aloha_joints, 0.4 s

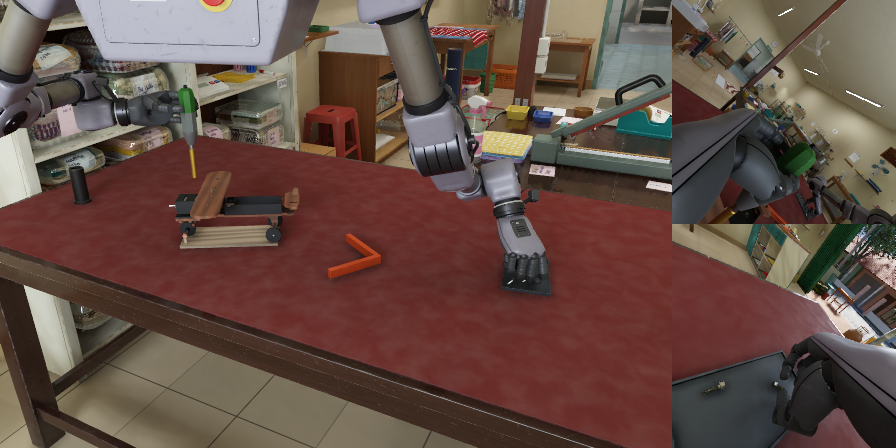R joints 15 16 46 -6 -93 143, 325 -509 768, 0 0 -100, -87 -49 0, 4, tips 15 33 109, 22 61 110, 5 43 74, -11 40 66, -27 37 59. L joints 1 42 87 134 -72 -6, 421 265 1081, -29 -96 -2, -96 29 -7, 27, tips 16 -25 124, 22 -67 126, 5 -67 125, -12 -66 122, -31 -62 110. Torso joints 593. Base. Camera -766 -344 1391, 88 19 -43, 21 -98 -1
[0.012, 0.726, 1.514, 2.334, -1.255, -0.107, 0.28, 0.016, -0.025, 0.124, 0.022, -0.067, 0.126, 0.005, -0.067, 0.125, -0.012, -0.066, 0.122, -0.031, -0.062, 0.110, 0.267, 0.288, 0.810, -0.101, -1.615, 2.503, 0.05, 0.015, 0.033, 0.109, 0.022, 0.061, 0.110, 0.005, 0.043, 0.074, -0.011, 0.040, 0.066, -0.027, 0.037, 0.059, 0.593, 0.000, 0.000, 0.000]

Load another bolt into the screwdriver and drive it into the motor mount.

[0.109, 0.538, 1.630, 2.114, -1.323, 0.049, 0.13, 0.020, -0.058, 0.112, 0.021, -0.048, 0.119, 0.005, -0.057, 0.122, -0.014, -0.062, 0.121, -0.031, -0.061, 0.110, 0.285, 0.281, 0.757, -0.110, -1.578, 2.509, 0.05, 0.015, 0.032, 0.109, 0.022, 0.061, 0.110, 0.005, 0.043, 0.074, -0.011, 0.040, 0.066, -0.027, 0.037, 0.058, 0.593, 0.000, 0.000, 0.000]
